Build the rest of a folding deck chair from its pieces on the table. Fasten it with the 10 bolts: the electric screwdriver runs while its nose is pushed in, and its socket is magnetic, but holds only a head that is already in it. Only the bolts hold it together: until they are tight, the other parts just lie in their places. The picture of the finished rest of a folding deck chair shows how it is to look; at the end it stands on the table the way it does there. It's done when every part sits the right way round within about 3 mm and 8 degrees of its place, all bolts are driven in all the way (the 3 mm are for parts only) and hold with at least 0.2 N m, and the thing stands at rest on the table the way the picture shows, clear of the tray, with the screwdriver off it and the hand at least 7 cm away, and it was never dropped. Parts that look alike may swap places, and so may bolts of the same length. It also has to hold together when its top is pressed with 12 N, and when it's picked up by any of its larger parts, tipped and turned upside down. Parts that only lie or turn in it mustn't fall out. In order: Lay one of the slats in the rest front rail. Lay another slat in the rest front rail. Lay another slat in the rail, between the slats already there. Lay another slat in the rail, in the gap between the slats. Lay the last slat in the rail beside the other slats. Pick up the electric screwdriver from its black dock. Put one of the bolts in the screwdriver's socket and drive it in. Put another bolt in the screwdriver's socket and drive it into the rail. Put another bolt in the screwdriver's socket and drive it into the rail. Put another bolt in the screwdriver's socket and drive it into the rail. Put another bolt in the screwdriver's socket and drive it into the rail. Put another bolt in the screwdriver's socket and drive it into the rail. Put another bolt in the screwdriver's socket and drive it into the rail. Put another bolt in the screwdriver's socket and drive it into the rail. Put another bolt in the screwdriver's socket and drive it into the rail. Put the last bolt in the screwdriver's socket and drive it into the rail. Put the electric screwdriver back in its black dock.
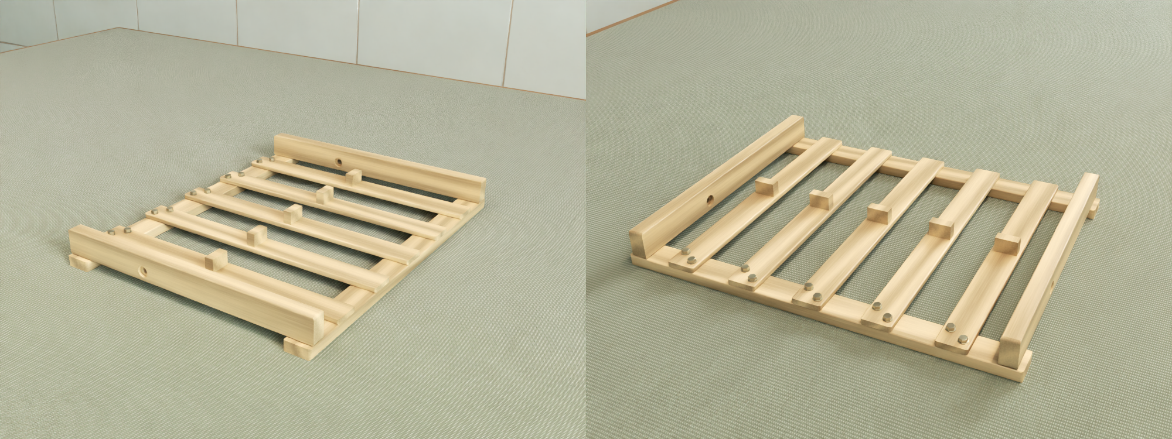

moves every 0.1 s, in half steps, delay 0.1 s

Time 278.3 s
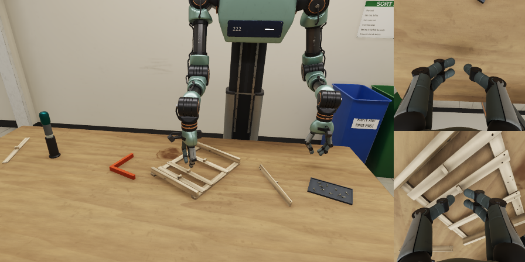C525 R495634464502600502468498595016t500483645i512516647m488516647e503566541 L631634485501600503401501513016t500517646i512484646m488484646e643564563

hold
hold
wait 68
B501496500
B502489500
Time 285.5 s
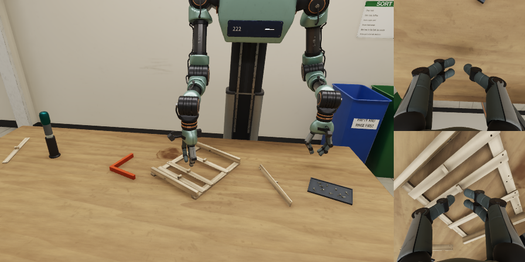C525 R495634464502600503468498595016t500483645i512516647m488516647e503566541 L631634485501600503401501513016t500517646i512484646m488484646e643564563

B503479500
B504470500
B505460500
B506452500
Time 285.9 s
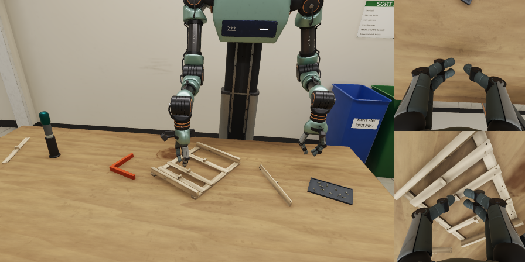C525 R488633464501600503468498595016t500483645i512516647m488516647e496566541 L624634485501600503401500513016t500517646i512484646m488484646e636564562

B507445500
B508441500
B508436500
B509432499
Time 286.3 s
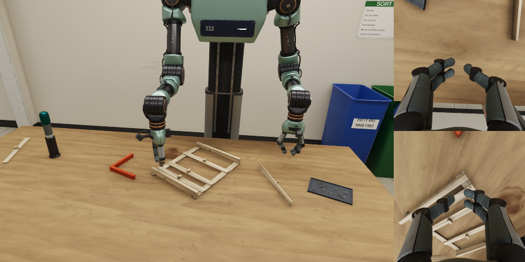C525 R462634464502600503468498595016t500483645i512516647m488516647e474566541 L598634485501600503401501513016t500517646i512484646m488484646e613564562

B509429499
B510427500
B510426500
B510428500
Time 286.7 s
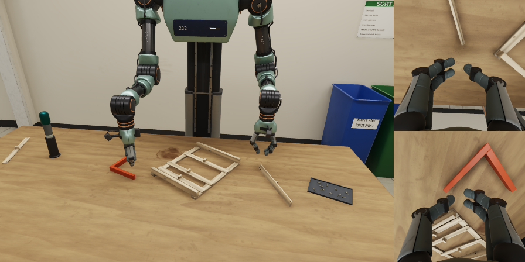C525 R437633464502600503468498595016t500483645i512516647m488516647e445566541 L572634485501600503401500513016t500517646i512484646m488484646e585564562

B509431500
B509435500
R505496503 B508439500
B507445500
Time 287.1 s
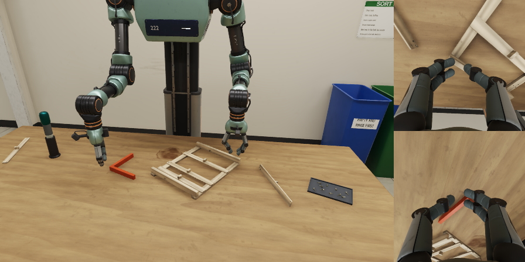C525 R404634464502600503468498595016t500483645i512516647m488516647e416566541 L539634485501600503401501513016t500517646i512484646m488484646e555564562

B506451500
B506459499
B504468499
B503476500
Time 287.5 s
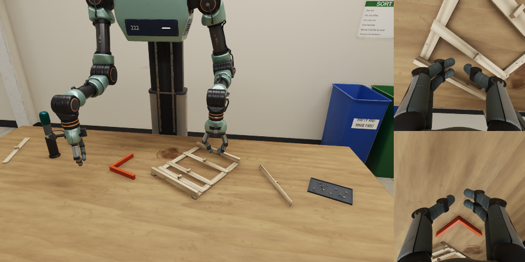C525 R384634464502600503468498595016t500483645i512516647m488516647e395566541 L520633485501600503401501513016t500517646i512484646m488484646e535564562

B502485500
hold
hold
hold
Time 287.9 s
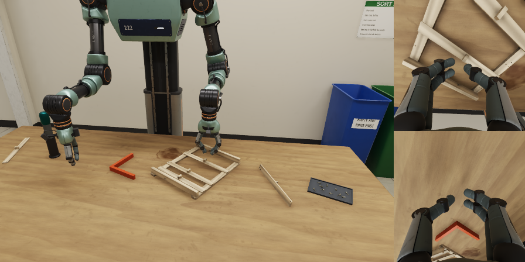C525 R379634464502600503468498595016t500483645i512516647m488516647e388566541 L514634484501600503401501513016t500517646i512484646m488484646e528564562

hold
hold
hold
hold
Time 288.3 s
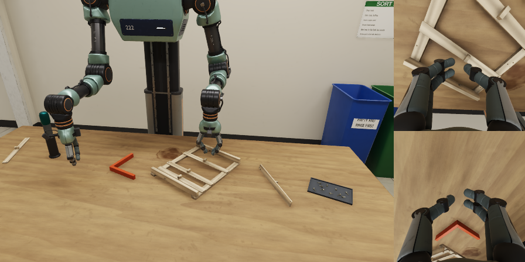C525 R380633464502600503468498595016t500483645i512516647m488516647e388566541 L515634484501600503401501513016t500517646i512484646m488484646e528564562

hold
hold
hold
hold
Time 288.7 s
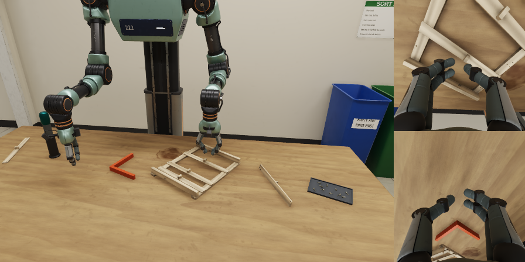C525 R379634464502600503468498595016t500483645i512516647m488516647e388566541 L515634484501600503401501513016t500517646i512484646m488484646e528564562

hold
hold
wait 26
L502498500500502500500t500506500i500495501m500495501
L510498496498510500500t500512500i500488501m500488501
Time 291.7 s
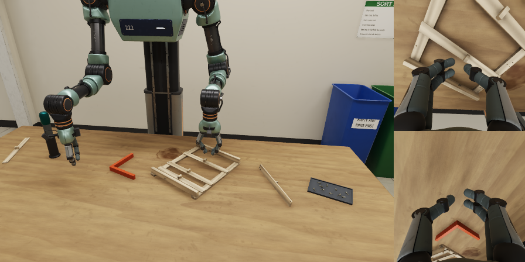C525 R379634464502600503468498595016t500483645i512516647m488516647e388566541 L515634484501600503401501513016t500517646i512484646m488484646e528564562

L521498491498522502500i500489500m500489500
L538500482497540505500
L552500469495556505500
L565500463493570505500
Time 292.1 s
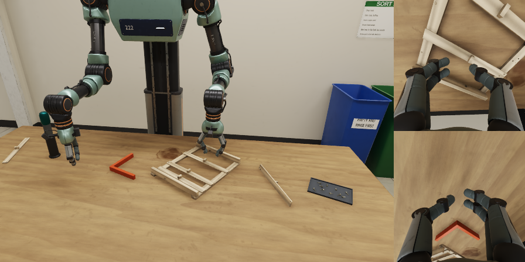C525 R379634464502600503468498595016t500483645i512516647m488516647e388566541 L519634482500600501404499528038t500528646i512473647m488473647e533562560

L572498458491578506500
L576500455488582504500
L578500455487586504500
L576500455486586502500
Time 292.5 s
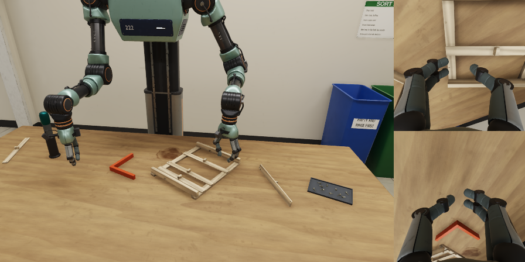C525 R379634464502600503468498595016t500483645i512516647m488516647e388566541 L533634473496600497432500573040t500529646i512472646m488472646e548557553

L577498453486586500500
L574498456486584500500
L576498455484586499500
L574498456481584497500
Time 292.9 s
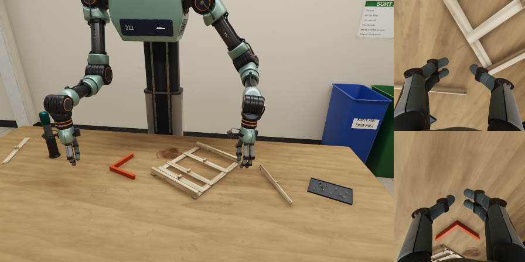C525 R379633464502600503468498595016t500483645i512516647m488516647e388566541 L548634463491599491485507599040t500529646i512472646m488472646e557551545

L574500458481582497500
L572502458481578497500
L567504461481574495500
L553506467483560495500
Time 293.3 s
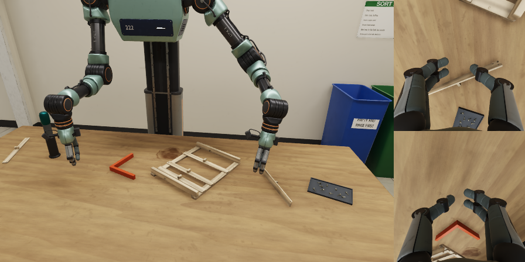C525 R379633464502600503468498595016t500483645i512516647m488516647e388566541 L562635455486598486535518592040t500529646i512472646m488472646e560547535

L541508477487546496500
L524510486491530497500
L511508494495516497500
L502504500
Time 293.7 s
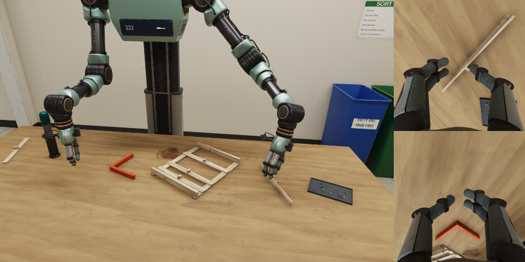C525 R379634464502600503468498595016t500483645i512516647m488516647e388566541 L573637449482597482568526568040t500529646i512472646m488472646e559547526

L498500502498502498500
hold
hold
hold
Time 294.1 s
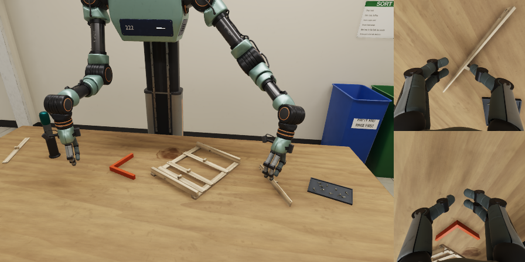C525 R379633464502600503468498595016t500483645i512516647m488516647e388566541 L573638449482597481571526566040t500529646i512472646m488472646e558547526

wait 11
L500498502
L500504502
L498510502
L498520502
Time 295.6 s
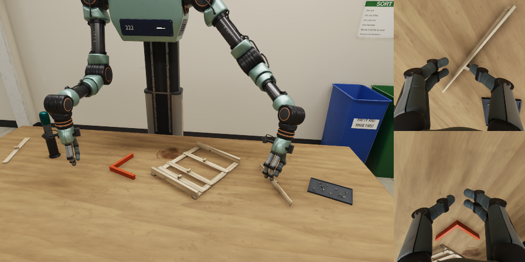C525 R379633464502600503468498595016t500483645i512516647m488516647e388566541 L573639449482597481571526566040t500529646i512472646m488472646e558547525

L498522502
L496518503
L494510501
L490504502
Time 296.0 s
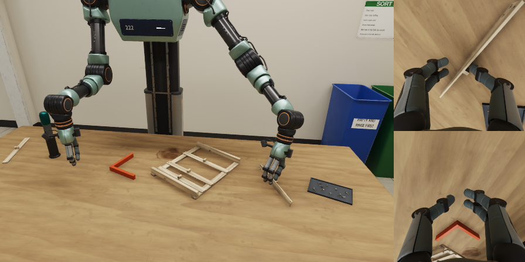C525 R379634464502600503468498595016t500483645i512516647m488516647e388566541 L573643449482597481571526566040t500529646i512472646m488472646e555548523

L490496500
L488492500
L488492500
L490492502
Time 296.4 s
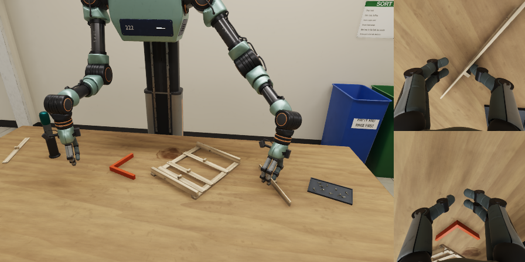C525 R379633464502600503468498595016t500483645i512516647m488516647e388566541 L571643448482597481571526566040t500529646i512472646m488472646e555549523

L490488500502500500500
L492484499502498498500
L494482499505488495500t500495500i500505500m500505500
L498486500511474492500
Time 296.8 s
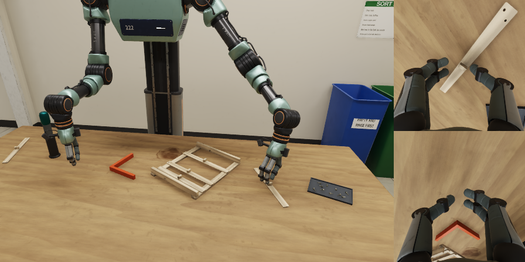C525 R379634464502600503468498595016t500483645i512516647m488516647e388566541 L569641448484597482570524567040t500529646i512472646m488472646e555549524

L502492500518460489500t500489500i500510500m500511500
L502498498524450484500t500495499i500503500m500503500
L502502498524450484500t500487496i500509498m500509498
L500502498518460487500t500480492i500516495m500515495
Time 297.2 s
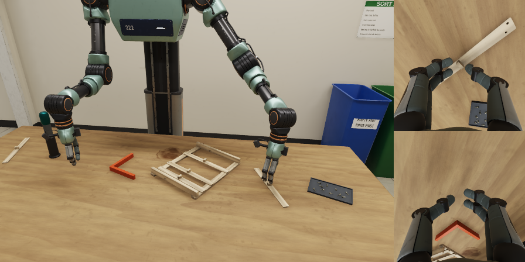C525 R379633464502600503468498595016t500483645i512516647m488516647e388566541 L570640447494599490553511584023t500520646i512480646m488480647e553550522

L500502500513474492500t500479491i500518494m500517494
Lt500486494m500513496
Lt500514507i500492504m500492504
hold
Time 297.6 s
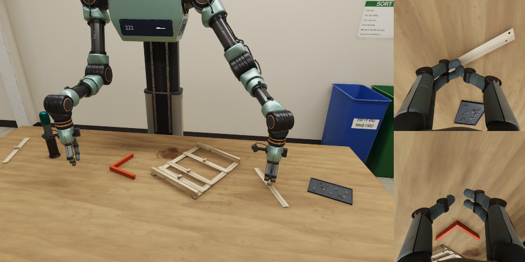C525 R379634464502600503468498595016t500483645i512516647m488516647e388566541 L571641447501600500535500594000t500502638i512494642m488494642e549551517

L498496502t500514506
hold
hold
hold
hold
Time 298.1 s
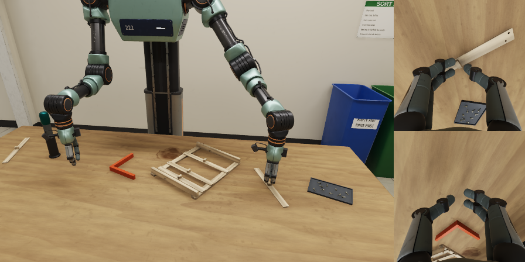C525 R379634464502600503468498595016t500483645i512516647m488516647e388566541 L571641447501600500535500594016t500517646i512485646m488484646e549551517

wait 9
L498500502
L496506503
L496512501
L498516500
L498516500
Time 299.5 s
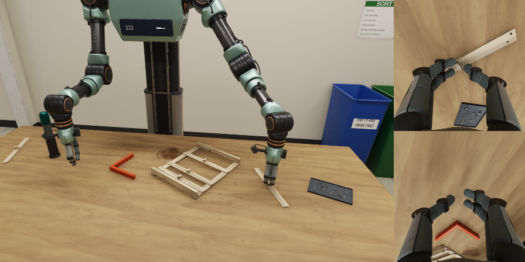C525 R379633464502600503468498595016t500483645i512516647m488516647e388566541 L570643447501600500535500594016t500517646i512485646m488484646e548551516

L498512502
L498506502
hold
hold
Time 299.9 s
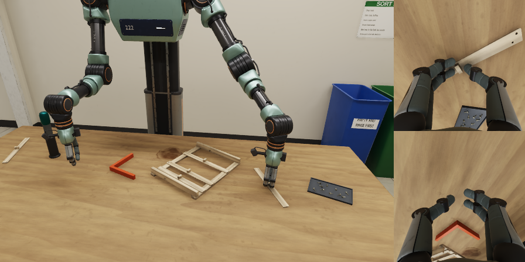C525 R379633464502600503468498595016t500483645i512516647m488516647e388566541 L570646447501600500535500594016t500517646i512485646m488484646e546551514

Lt500496500i500504500m500504500
Lt500495500m500505500
L498500502t500495500i500505500m500505500
Lt500495500i500505500m500505500
Lt500495500i500505500m500505500
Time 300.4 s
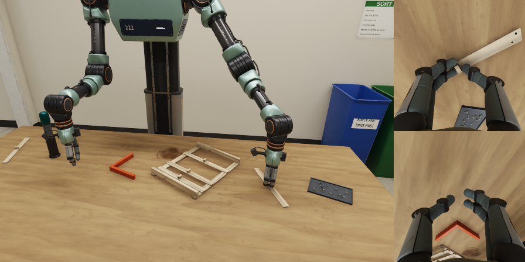C525 R379634464502600503468498595016t500483645i512516647m488516647e388566541 L570646447501600500535500594008t500513646i512488646m488488647e546551514

Lt500495500i500505500m500505500
Lt500497500i500501500m500500499
Lt500497498i500502499m500503499
Lt500494497i500503498m500505498
Li500504498
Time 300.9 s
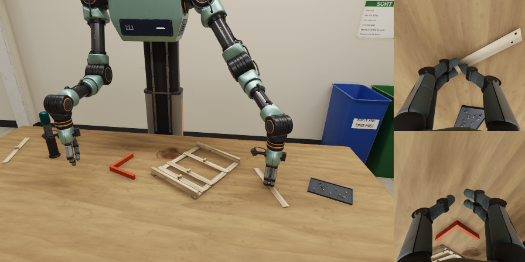C525 R379634464502600503468498595016t500483645i512516647m488516647e388566541 L570645447501600500535500594002t500510646i512492647m488491647e546551514

hold
hold
hold
L498498502
hold
hold
hold
Lm500505498
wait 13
L498496502
hold
L500496502
hold
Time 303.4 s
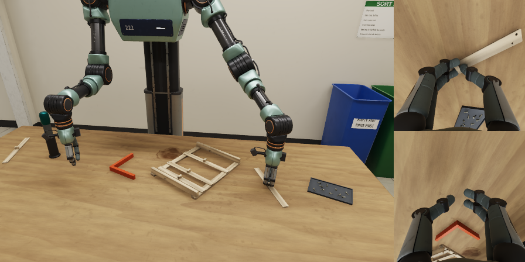C525 R379634464502600503468498595016t500483645i512516647m488516647e388566541 L570646447501600500535500594000t500509645i512493646m488492647e546551514

L500494502
L498494502
L498494502
L498488502
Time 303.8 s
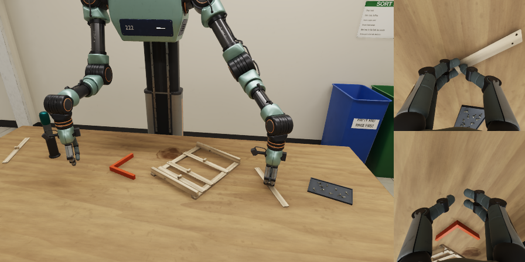C525 R379633464502600503468498595016t500483645i512516647m488516647e388566541 L570645447501600500535500594000t500509645i512493646m488492647e547551514

L498480502
L498466502
L498458502
L500460502i500502500
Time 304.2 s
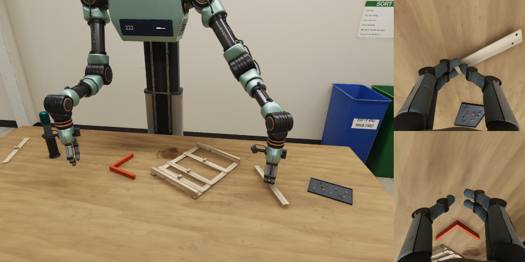C525 R379634464502600503468498595016t500483645i512516647m488516647e388566541 L570642447501600500535500594000t500509645i512493646m488492647e548551517

L498472502
L498482502
Li500502499
hold
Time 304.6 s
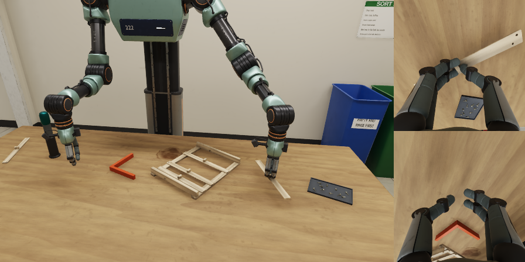C525 R379633464502600503468498595016t500483645i512516647m488516647e388566541 L570636447501600500535500594000t500509645i512493647m488492647e551550520

hold
hold
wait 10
L493496507500498500500t500496498i500501499
L486496514500494500500t500496499m500504499
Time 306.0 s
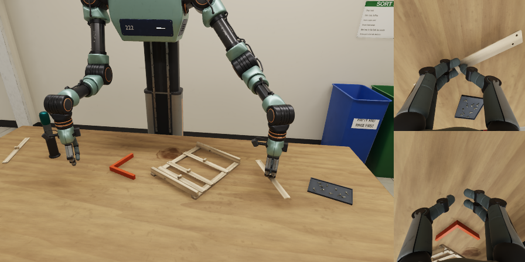C525 R379634464502600503468498595016t500483645i512516647m488516647e388566541 L570636447501600500535500594000t500509645i512493646m488492647e551550520

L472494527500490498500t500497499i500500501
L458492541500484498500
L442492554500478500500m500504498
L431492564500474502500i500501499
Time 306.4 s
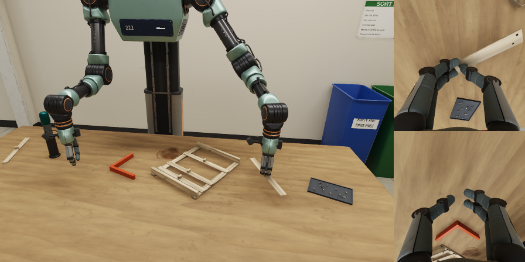C525 R379634464502600503468498595016t500483645i512516647m488516647e388566541 L565635451502600500528499596000t500509645i512492647m488491647e553552527

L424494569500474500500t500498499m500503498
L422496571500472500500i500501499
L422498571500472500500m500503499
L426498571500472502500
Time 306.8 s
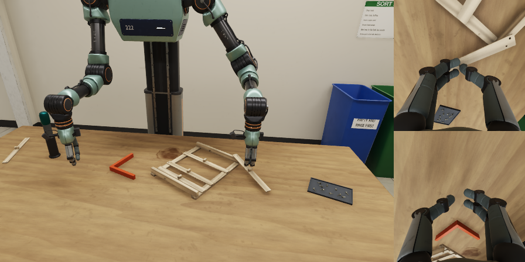C525 R379633464502600503468498595016t500483645i512516647m488516647e388566541 L551634464502600500510500599000t500508645i512493646m488493646e553554542

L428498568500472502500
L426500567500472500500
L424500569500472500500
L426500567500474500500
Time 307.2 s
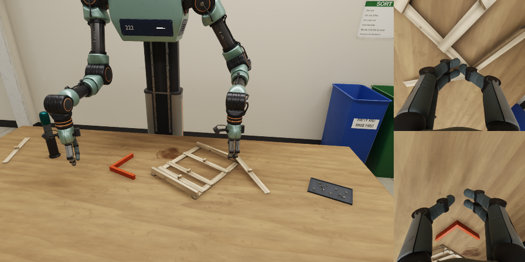C525 R379633464502600503468498595016t500483645i512516647m488516647e388566541 L535634478502600500490500599000t500508645i512493646m488494646e549556555

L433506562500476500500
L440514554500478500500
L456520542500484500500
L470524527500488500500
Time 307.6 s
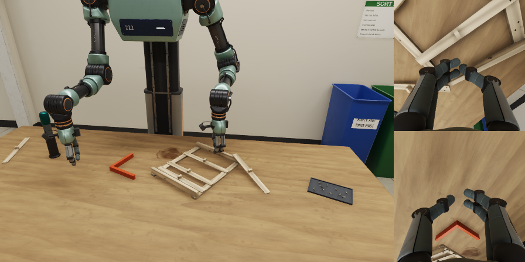C525 R379634464502600503468498595016t500483645i512516647m488516647e388566541 L522636491502600500473500596000t500508645i512493646m488494646e538559567

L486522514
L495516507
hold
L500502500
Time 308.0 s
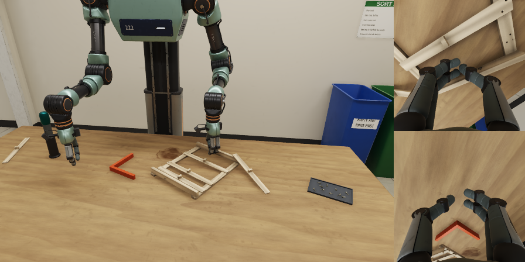C525 R379634464502600503468498595016t500483645i512516647m488516647e388566541 L518640494502600501468500595000t500508645i512493646m488494646e532560570

hold
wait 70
Lm500499500
Lt500504500i500496500m500496500
Lt500508501i500492500m500492501
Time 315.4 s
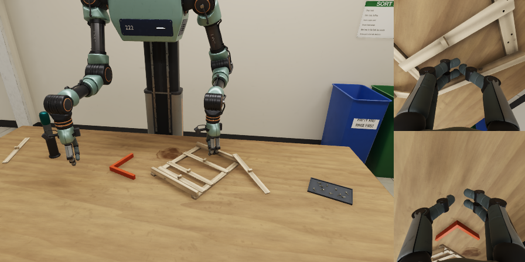C525 R379634464502600503468498595016t500483645i512516647m488516647e388566541 L518641494502600501468500595000t500508645i512493646m488494646e532560570

Lt500509501i500491500m500491501
hold
hold
hold
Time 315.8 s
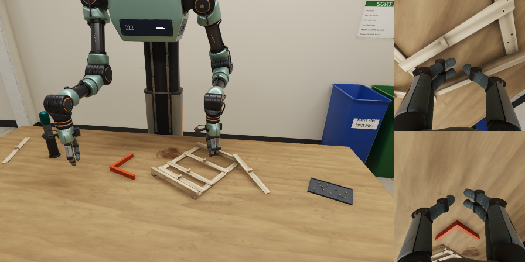C525 R379634464502600503468498595016t500483645i512516647m488516647e388566541 L518641494502600501468500595015t500517646i512484646m488485647e532560570

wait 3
L500496502
L500492502
L498484502
L498476500
L500472502
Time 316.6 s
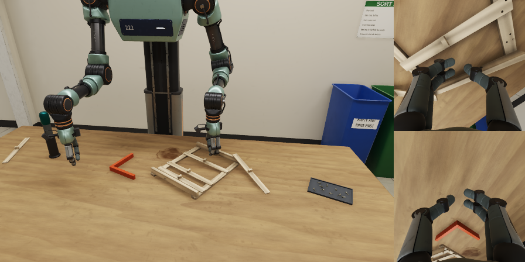C525 R379634464502600503468498595016t500483645i512516647m488516647e388566541 L518640494502600501468500595016t500517646i512484646m488484647e532560571

L500474502
L498482502
hold
hold
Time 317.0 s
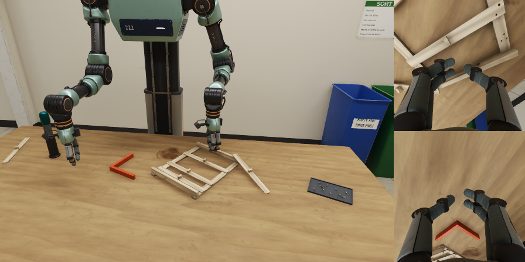C525 R379634464502600503468498595016t500483645i512516647m488516647e388566541 L518635494502600500468500595016t500517646i512484646m488484647e534559571

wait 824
Lt500501501i500498501m500498501
Lt500513504i500487504m500487504
Lt500533505i500469505m500468505
Lt500545501i500453501m500454501
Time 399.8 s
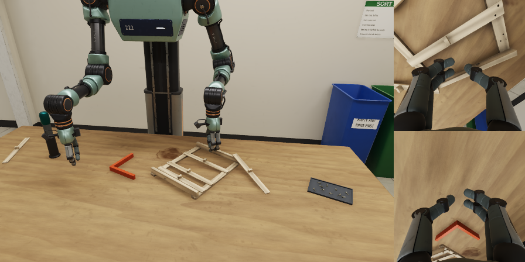C525 R379634464502600503468498595016t500483645i512516647m488516647e388566541 L518635494502600501468500595018t500518646i512483647m488483647e534559571

Lt500543496i500460497m500460497
Li500472495m500471494
Lt500514496i500485496
Lt500506498
